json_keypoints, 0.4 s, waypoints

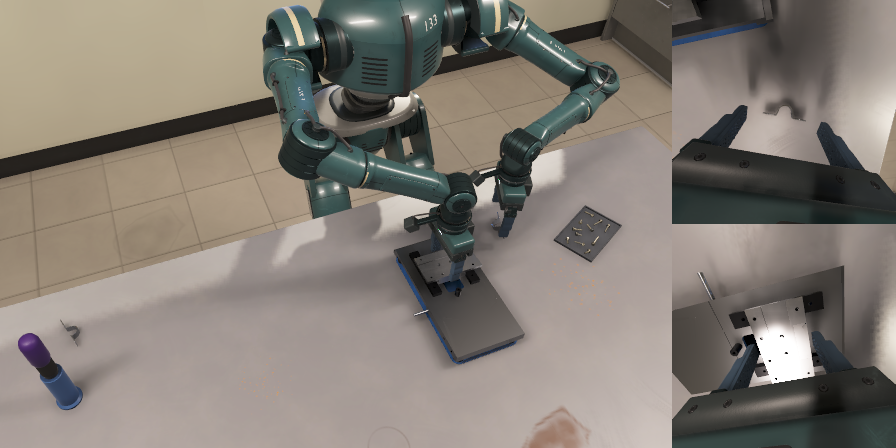R 450 -25 65, 0 1 -100, -100 1 0, 75. L 366 166 50, -1 -1 -100, -92 39 0, 98. Base. Camera 1117 -523 1091, -62 23 -75, 36 93 0
{"right": {"points": [450.2, -26.3, 185.0, 497.3, -24.9, 64.8, 402.2, -24.4, 65.1]}, "left": {"points": [366.4, 166.5, 170.0, 311.4, 188.9, 50.2, 420.1, 142.6, 49.9]}, "base": [0.0, 0.0, 0.000]}

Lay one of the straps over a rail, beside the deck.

{"right": {"points": [449.9, -26.5, 191.5, 500.7, -24.8, 71.4, 398.7, -24.3, 71.6]}, "left": {"points": [367.2, 171.5, 163.5, 319.4, 190.2, 43.6, 413.8, 151.4, 43.4]}, "base": [-0.1, 0.2, 0.000]}
